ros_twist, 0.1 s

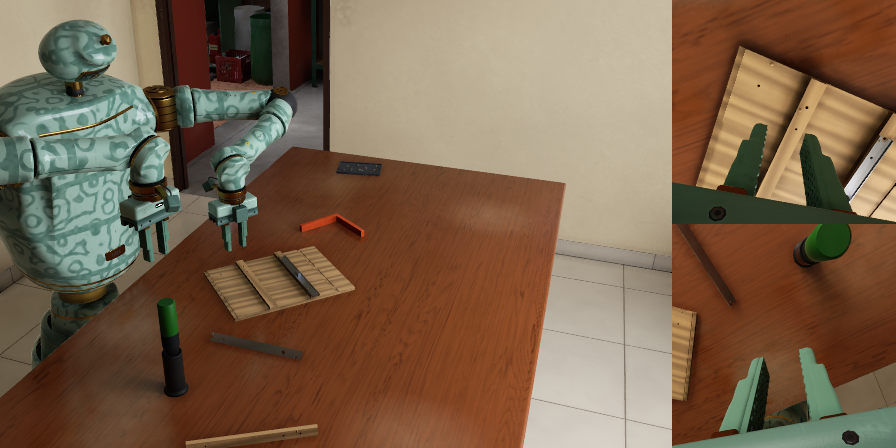R 470 -139 259, 0 0 -100, 0 -100 0, 28. L 366 199 94, 0 0 -100, 33 94 0, 30. Base. Camera 1441 -956 937, -50 74 -45, 83 56 1

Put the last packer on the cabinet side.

right_twist: {linear: {x: -0.001, y: -0.003, z: 0.003}, angular: {x: 0.00, y: 0.00, z: 0.00}}
right_gripper: {position: 0.028}
left_twist: {linear: {x: 0.000, y: 0.000, z: 0.000}, angular: {x: 0.00, y: 0.00, z: 0.00}}
left_gripper: {position: 0.030}
cmd_vel: {linear: {x: 0.023, y: -0.249}, angular: {z: 0.55}}
